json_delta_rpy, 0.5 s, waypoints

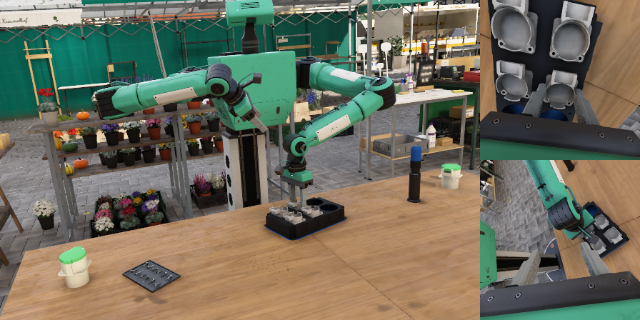R 483 -142 373, -25 66 -71, 89 -14 -44, 68. L 473 -14 66, 0 1 -100, -97 -26 0, 46. Base. Camera 1671 -598 600, -92 29 -27, 32 94 -7

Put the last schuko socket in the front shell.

{"right": {"position": {"x": -0.3, "y": 0.1, "z": 0.1}}, "left": {"position": {"x": 0.3, "y": -0.7, "z": -6.0}, "rotation": {"roll": -0.3, "pitch": -0.1, "yaw": 0.0}, "grip": 0.33}, "base": {"forward": 0.1, "left": 0.0, "turn_left": 0.0}}
